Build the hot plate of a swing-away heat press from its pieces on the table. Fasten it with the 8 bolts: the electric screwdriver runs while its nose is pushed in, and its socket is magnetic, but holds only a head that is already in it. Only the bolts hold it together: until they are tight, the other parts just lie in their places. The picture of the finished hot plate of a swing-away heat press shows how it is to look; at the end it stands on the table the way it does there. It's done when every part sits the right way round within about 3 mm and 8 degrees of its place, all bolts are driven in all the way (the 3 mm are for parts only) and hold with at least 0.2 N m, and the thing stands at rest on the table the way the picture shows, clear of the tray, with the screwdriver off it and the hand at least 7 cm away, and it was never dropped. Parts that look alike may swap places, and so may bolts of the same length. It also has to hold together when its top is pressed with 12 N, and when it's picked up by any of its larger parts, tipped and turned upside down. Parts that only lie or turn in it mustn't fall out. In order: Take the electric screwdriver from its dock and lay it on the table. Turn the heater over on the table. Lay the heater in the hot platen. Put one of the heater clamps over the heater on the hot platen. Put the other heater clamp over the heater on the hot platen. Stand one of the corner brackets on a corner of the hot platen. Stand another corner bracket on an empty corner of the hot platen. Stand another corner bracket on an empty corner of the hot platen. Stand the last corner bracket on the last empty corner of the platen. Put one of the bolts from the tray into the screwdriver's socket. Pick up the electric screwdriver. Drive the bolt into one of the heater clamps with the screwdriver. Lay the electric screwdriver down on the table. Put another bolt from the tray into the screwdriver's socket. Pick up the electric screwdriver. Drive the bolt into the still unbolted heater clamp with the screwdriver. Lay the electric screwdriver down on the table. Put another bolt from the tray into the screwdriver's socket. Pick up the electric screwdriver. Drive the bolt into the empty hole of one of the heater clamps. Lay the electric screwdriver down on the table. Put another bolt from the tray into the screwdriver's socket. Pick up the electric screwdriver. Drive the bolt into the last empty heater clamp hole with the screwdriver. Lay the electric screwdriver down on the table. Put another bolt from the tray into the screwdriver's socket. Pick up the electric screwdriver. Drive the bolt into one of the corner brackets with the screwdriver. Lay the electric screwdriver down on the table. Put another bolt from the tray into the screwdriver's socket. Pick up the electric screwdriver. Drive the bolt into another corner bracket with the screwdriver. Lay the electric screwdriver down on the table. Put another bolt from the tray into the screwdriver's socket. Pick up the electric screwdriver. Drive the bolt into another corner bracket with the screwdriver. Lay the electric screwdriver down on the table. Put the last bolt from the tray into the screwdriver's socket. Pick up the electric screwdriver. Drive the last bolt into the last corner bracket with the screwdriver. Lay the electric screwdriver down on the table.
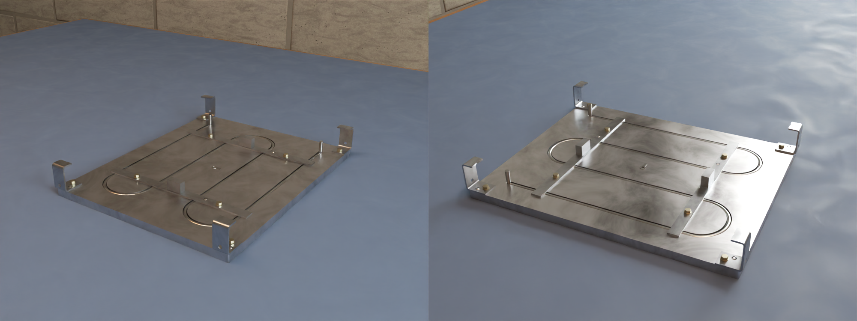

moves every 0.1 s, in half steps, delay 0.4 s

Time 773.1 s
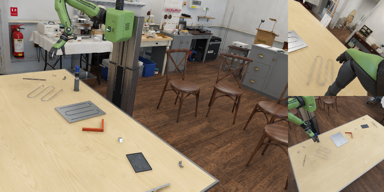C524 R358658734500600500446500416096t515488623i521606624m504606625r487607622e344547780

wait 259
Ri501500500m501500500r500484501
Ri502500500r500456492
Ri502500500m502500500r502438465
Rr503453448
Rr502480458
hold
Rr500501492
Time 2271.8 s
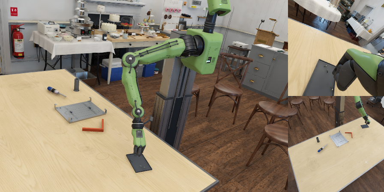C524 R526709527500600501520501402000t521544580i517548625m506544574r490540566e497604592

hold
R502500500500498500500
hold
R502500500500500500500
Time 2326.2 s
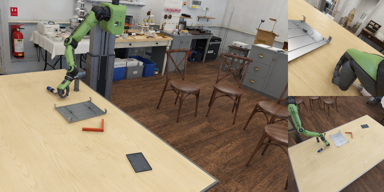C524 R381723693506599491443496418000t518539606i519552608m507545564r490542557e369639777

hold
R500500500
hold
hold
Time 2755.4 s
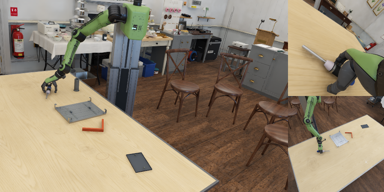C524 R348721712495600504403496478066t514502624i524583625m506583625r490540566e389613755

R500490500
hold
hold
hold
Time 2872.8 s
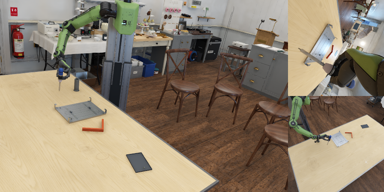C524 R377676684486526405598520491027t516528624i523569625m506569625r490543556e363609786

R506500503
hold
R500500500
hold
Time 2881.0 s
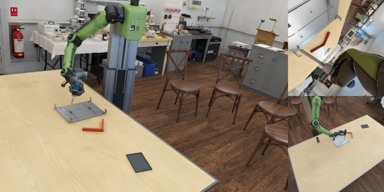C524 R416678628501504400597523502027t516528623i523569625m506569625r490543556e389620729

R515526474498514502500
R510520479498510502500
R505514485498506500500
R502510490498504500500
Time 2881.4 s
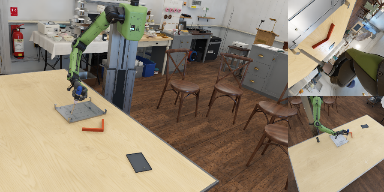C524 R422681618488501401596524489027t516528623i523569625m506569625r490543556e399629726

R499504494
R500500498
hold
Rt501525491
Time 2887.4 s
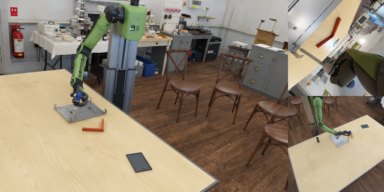C524 R423688612478500403595522478026t517528624i524569625m506569624r490543556e408635721

hold
Rt502525491
hold
hold
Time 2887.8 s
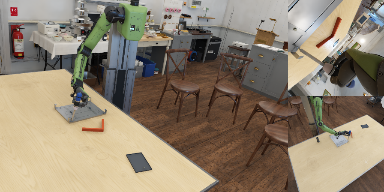C524 R423688612478500403595522478026t516528623i524569625m506569624r490543556e409635721

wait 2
R500498500
R500496500
R500494500
R502494500
R502492500
R502490500
hold
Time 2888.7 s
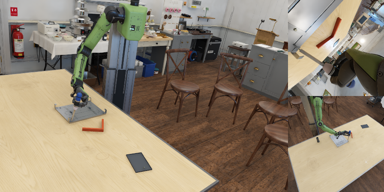C524 R423688612478500403595522478026t516528624i524569625m506569624r490543556e409635721

R502496500500500500500
hold
hold
hold
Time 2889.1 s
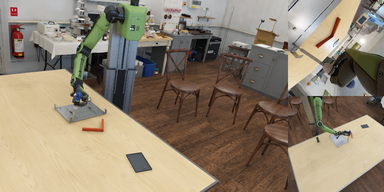C524 R423687612478501402595522479026t517528624i524569625m506569624r490543556e408635722

hold
hold
hold
hold
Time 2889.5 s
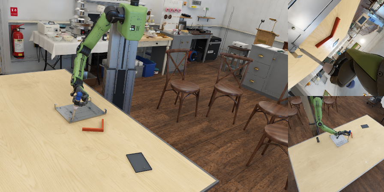C524 R423687612478501402595522479026t517528624i524569625m506569624r490543556e408635722

hold
hold
hold
hold
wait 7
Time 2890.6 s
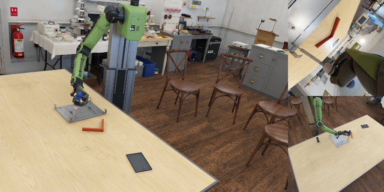C524 R423686612478501402595522479026t517528624i524569625m506569624r490543556e408635722

Rt500526491
hold
hold
hold
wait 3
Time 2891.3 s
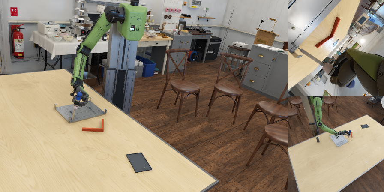C524 R423686612478501402595522479026t516528624i524569625m506569624r490543556e408635722

Rt501526491
hold
hold
hold
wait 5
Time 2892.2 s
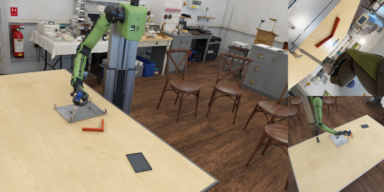C524 R423686612478501402595522479027t516528624i524569625m506569624r490543556e408635722

hold
hold
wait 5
R500500500
R498500500
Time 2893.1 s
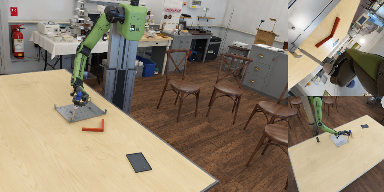C524 R423686612478501402595522479027t516528624i524569625m506569624r490543556e408635722

R498502500
R498502500500500502500
R500504500
R500504500500502500500t502526490
R502504500
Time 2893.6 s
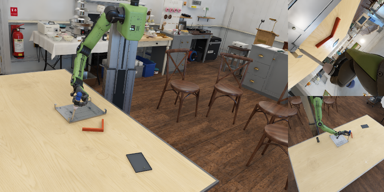C524 R423687612478501402595522479027t516528624i524569625m506569624r490543556e408635722

R502502500
hold
hold
Ri498487497
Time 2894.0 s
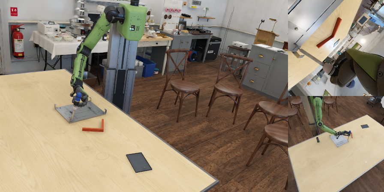C524 R423688612478501403595523478026t516528624i524569625m506569624r490543556e408635721

hold
hold
hold
Rt501525491
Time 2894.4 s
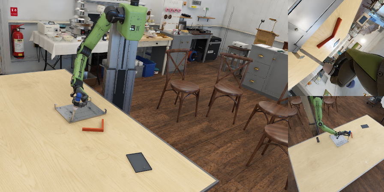C524 R423688612477501403595523478026t516528624i524569625m506569624r490543556e409635721

R500502502
R498502502
hold
hold
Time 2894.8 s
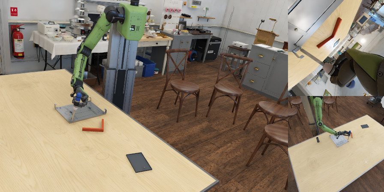C524 R423688612477501403595523478026t517528624i523569625m506569624r490543556e409635721

R500502500
hold
hold
hold
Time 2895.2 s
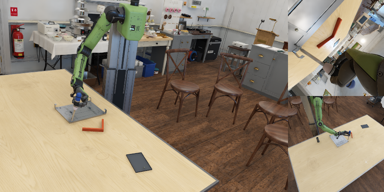C524 R423688612477500403595523478026t516528624i523569625m506569624r490543556e409635721

Rt500525491
hold
hold
hold
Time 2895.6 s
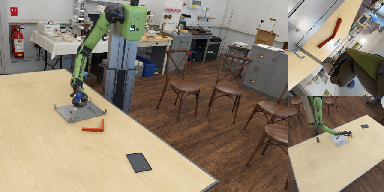C524 R422689612477501403595523478026t517528624i523569625m506569624r490543556e409635721

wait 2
R500500500500500502500
R500500500503502505500
hold
R495498503500500500500
R493496503497498495500
R491496505497498493500
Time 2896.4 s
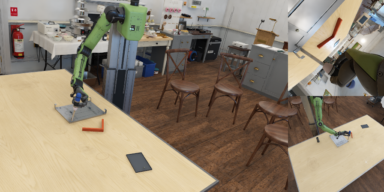C524 R423689612477500403595523478026t517528624i523569625m506569624r490543556e409635721

R493496505497498493500
R493498505497498493500
R493498505497498493500
R491498503497498493500
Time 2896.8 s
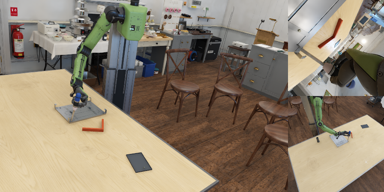C524 R422689612477501403595523478026t517528624i523569625m506569624r490543556e408635721

R493498503497498493500
R493498503497498493500
R493498505497498495500t499525490
R493498505497498495500
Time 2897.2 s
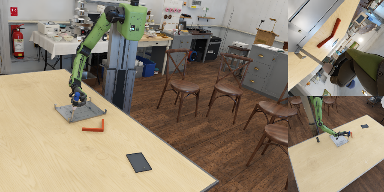C524 R420688613479500402596518479026t517528624i523569625m506569624r490543556e408635721

R493500503497498493500t499525491
R493500503497500493500
R493502505497500493500
R493502505497498493500
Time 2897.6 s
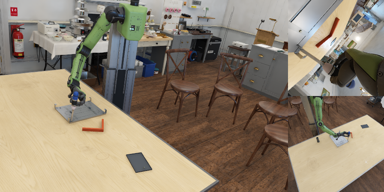C524 R419688614480499402597513480026t516528624i523569625m506569624r490543556e408634720

R495502503499500494500t501526491
hold
R498500502500500500500
R498502502t502526491
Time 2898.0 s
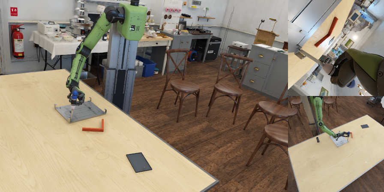C524 R417688615481498402598508481026t515528623i523569625m506569624r490543556e408635719

hold
R500504500
hold
hold
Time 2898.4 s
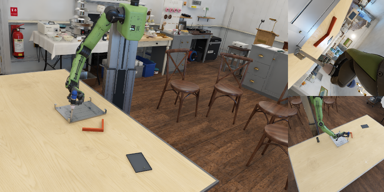C524 R417688615482497402598505482027t514528624i523569625m506569624r490543556e408635718

Rt503526490
hold
hold
hold
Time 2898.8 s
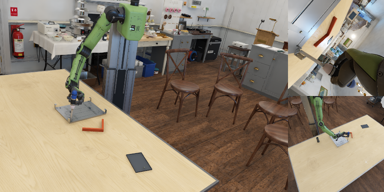C524 R417688615482497402598505482026t515528623i523569625m506569624r490543556e409635718

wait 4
R500502500
R507502495503502507500
R520500487506504515500t504526491
R529496485508506522500
R529496485510506524500
R522494490507504517500
R511492496
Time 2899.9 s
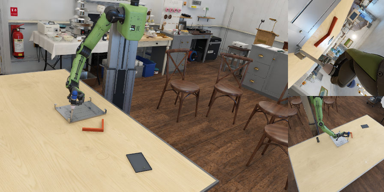C524 R418688614481498402598509481026t515528623i523569625m506569624r490543556e409635718

R504492501
R500492502t501526490
hold
R500496500
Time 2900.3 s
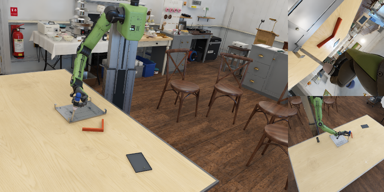C524 R423688612477501403595523478026t517528624i523569625m506569624r490543556e408635721

hold
hold
hold
hold
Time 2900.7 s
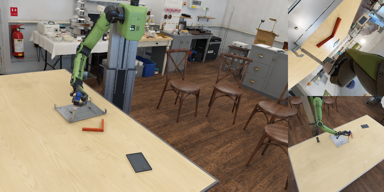C524 R422687612478501402595523479026t517528624i523569625m506569624r490543556e408635721

R502498500500500500500
Rt500526490
hold
hold
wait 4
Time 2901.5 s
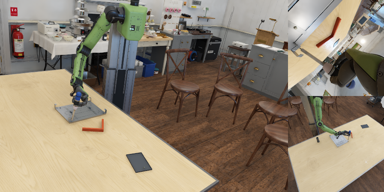C524 R423687612478501402595523479026t517528624i523569625m506569624r490543556e408635721

hold
hold
Rt499526490
hold
hold
Rt501525491
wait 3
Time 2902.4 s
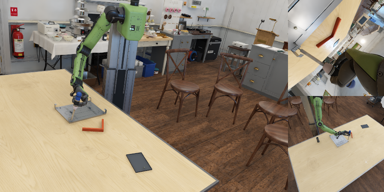C524 R423687612478501402595523479026t516528623i523569625m506569624r490543556e408635721

hold
hold
hold
hold
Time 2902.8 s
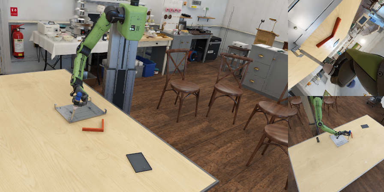C524 R423687612478501402595523479026t516528623i523569625m506569624r490543556e408635721

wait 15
R501498496502502498500
R500498488511506496500
R501498484513508496500
R502500490508506499500
hold
R502504500
R502504500
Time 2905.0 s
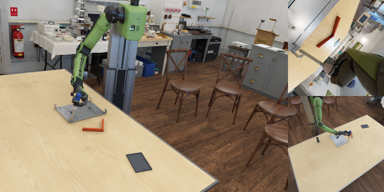C524 R422687610475506403595522477026t516528623i523569625m506569624r490543556e407634721

hold
R502500500500500500500t502525491
hold
R500500502
